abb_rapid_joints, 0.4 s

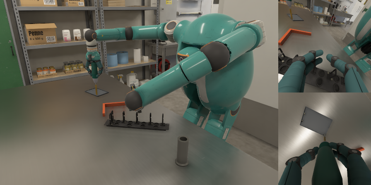R joints 60 79 -41 85 -95 93 65, 491 -459 916, -1 -2 -100, -69 72 -1, 26, tips 0 -22 145, 12 19 146, -12 22 146. L joints 94 37 -105 65 -9 69 168, 438 -8 864, -53 -71 -47, -85 48 23, 8, tips 0 13 146, 12 -12 147, -12 -13 147. Torso joints 461. Base. Camera 889 732 1259, -48 -80 -36, -85 52 -2
T_ROB_R: MoveAbsJ [59.9,79.0,-40.7,85.0,-95.0,93.1,64.9], vmax, fine, tool0;
T_ROB_R: g_MoveTo 25.5;
T_ROB_R: Set_thumb [0.0,-21.8,144.8];
T_ROB_R: Set_index [11.5,19.5,146.0];
T_ROB_R: Set_middle [-11.5,22.1,146.3];
T_ROB_L: MoveAbsJ [93.5,37.5,-105.3,65.2,-8.6,68.9,167.7], vmax, fine, tool0;
T_ROB_L: g_MoveTo 8.2;
T_ROB_L: Set_thumb [0.0,13.1,145.6];
T_ROB_L: Set_index [11.5,-11.7,146.7];
T_ROB_L: Set_middle [-11.5,-12.6,146.7];
Set_torso [460.7];
Set_base [0.0,0.0,0.0];

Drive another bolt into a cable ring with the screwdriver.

T_ROB_R: MoveAbsJ [58.4,80.0,-40.2,84.4,-93.6,92.2,63.1], vmax, fine, tool0;
T_ROB_R: g_MoveTo 11.0;
T_ROB_R: Set_thumb [0.0,6.3,131.2];
T_ROB_R: Set_index [11.5,0.2,137.9];
T_ROB_R: Set_middle [-11.5,-0.7,137.2];
T_ROB_L: g_MoveTo 8.5;
T_ROB_L: Set_thumb [0.0,13.3,145.7];
T_ROB_L: Set_index [11.5,-11.8,147.0];
T_ROB_L: Set_middle [-11.5,-12.4,146.6];
Set_base [0.0,0.1,0.0];
